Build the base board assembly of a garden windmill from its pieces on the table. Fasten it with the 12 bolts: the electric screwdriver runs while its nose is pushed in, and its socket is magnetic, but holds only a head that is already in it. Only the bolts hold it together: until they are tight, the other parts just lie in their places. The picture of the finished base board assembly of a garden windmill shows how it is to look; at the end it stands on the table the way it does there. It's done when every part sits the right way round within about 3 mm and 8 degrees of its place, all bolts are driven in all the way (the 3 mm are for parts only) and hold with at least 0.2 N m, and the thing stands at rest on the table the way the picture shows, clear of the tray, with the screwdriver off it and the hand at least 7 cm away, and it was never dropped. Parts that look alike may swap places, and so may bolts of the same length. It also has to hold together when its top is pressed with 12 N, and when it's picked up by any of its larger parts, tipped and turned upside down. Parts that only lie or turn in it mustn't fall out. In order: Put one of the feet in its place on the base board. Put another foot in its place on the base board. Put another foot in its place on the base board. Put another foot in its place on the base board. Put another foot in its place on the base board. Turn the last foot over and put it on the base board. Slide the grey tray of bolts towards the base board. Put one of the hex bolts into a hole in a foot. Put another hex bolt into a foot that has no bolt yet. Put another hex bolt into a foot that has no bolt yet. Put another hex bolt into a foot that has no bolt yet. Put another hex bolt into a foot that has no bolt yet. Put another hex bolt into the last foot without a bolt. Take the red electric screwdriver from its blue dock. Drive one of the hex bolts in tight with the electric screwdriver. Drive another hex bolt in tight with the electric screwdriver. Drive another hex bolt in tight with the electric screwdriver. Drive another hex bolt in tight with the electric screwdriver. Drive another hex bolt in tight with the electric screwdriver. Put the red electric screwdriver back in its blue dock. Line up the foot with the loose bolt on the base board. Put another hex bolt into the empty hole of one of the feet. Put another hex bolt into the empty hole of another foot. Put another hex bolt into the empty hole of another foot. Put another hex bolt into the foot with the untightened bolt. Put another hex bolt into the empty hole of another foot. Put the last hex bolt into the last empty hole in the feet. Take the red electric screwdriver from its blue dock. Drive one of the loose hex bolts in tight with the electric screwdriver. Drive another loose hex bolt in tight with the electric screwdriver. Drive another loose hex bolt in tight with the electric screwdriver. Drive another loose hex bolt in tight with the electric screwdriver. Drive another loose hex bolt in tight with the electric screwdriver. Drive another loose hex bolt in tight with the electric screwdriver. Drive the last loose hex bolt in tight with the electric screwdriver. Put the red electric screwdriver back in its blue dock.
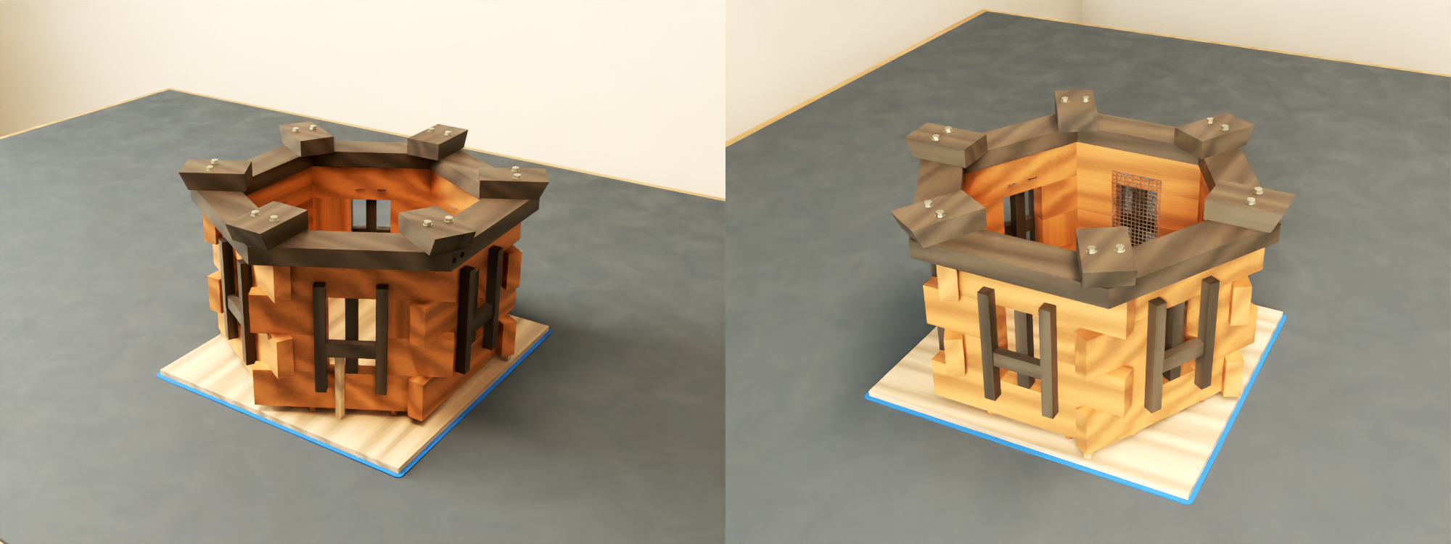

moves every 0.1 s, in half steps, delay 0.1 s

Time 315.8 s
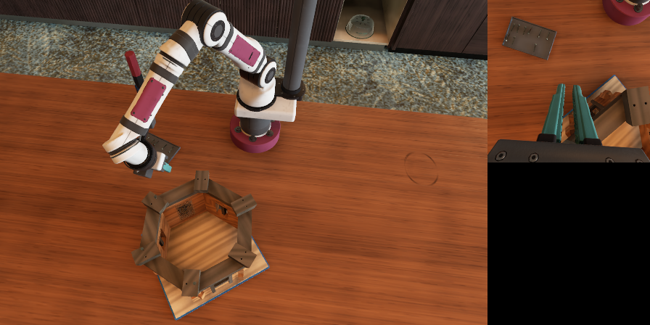C558 R447697365511592537596499472012

R463560579533510489500
R467562577532510491500
R473566578532510491500
R479570575530510489500
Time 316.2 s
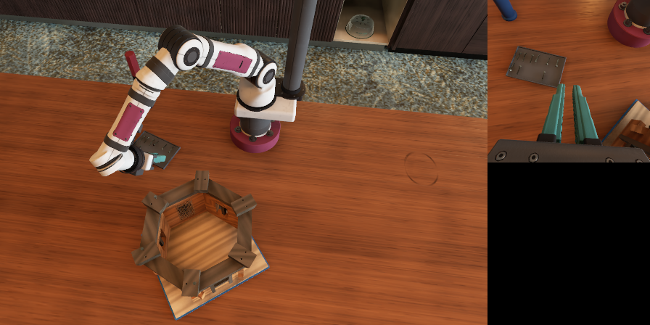C558 R439709382522580555594499465012

R489568569529510488500
R496562559526510490500
R501550547520510493500
R505536533516508494500
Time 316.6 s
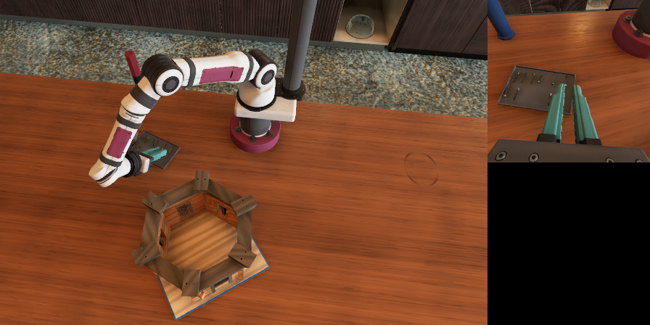C558 R436724397535563569590499456012

R505520517
hold
hold
R500500500500500500500
